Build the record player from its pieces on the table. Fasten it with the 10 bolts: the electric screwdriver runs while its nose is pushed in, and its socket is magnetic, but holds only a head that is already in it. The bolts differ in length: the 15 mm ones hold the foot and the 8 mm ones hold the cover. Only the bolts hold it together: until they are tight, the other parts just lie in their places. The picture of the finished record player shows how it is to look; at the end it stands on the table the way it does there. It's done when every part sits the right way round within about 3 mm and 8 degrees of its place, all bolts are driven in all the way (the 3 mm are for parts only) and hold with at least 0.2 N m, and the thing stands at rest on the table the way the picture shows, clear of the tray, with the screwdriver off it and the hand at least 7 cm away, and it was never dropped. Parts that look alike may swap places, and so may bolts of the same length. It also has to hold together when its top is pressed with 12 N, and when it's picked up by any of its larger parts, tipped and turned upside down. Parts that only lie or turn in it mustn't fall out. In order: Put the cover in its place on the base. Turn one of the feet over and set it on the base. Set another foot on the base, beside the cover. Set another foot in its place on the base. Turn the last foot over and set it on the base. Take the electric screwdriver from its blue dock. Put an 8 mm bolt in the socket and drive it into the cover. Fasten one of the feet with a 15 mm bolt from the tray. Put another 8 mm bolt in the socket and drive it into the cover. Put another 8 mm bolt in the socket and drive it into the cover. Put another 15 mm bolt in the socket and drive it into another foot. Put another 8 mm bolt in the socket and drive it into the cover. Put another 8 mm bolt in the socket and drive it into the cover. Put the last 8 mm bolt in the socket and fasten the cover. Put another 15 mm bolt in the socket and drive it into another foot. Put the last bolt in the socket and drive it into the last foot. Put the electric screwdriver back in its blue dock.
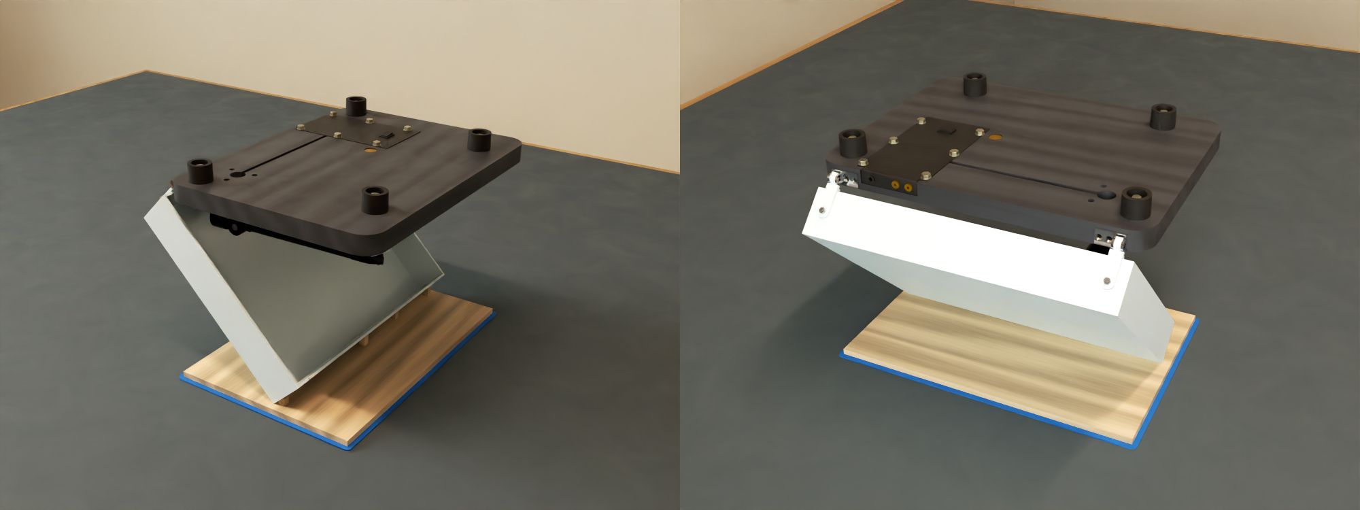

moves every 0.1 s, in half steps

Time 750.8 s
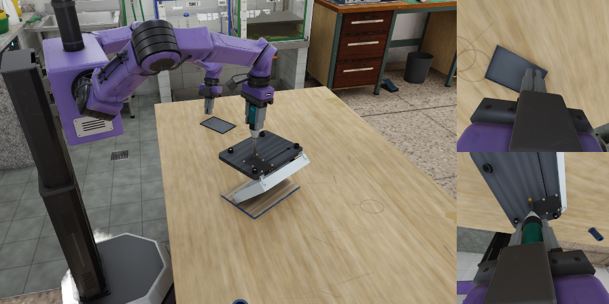C533 R520638493495600495559499419035e462560444 L478692624487595472409499541006e407606640

hold
hold
hold
R500508500
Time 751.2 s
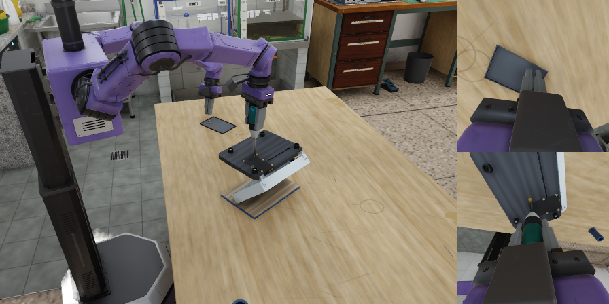C533 R520638493494600494559499419035e462560444 L478692624487595472409499541006e407606640

hold
hold
hold
R502510499
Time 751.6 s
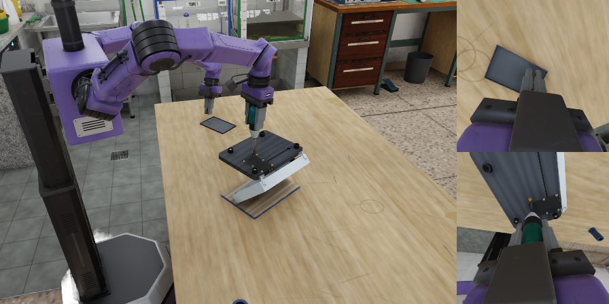C533 R519638493495600494559499419035e462560444 L477692624487595472409499541006e407606640

hold
R502508499
R500508500
hold
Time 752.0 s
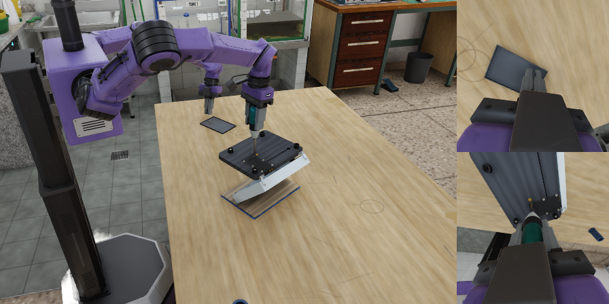C533 R520638493495600495559499419035e462560444 L477692624487595472409499541006e407606640

hold
R500510500
hold
hold
